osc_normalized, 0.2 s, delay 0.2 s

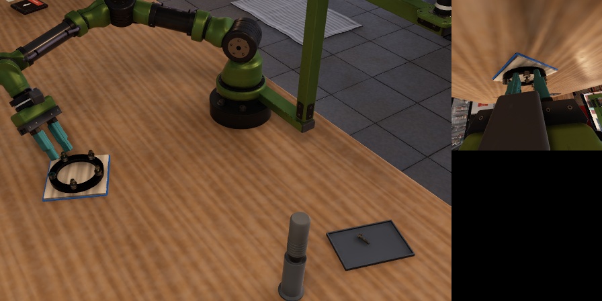R 482 -60 41, -20 55 -81, -94 -35 0, 30. Camera 685 932 802, -44 -64 -63, -83 56 0

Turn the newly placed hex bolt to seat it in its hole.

[0.000, 0.016, 0.007, -0.102, -0.089, 0.483, 0.31]
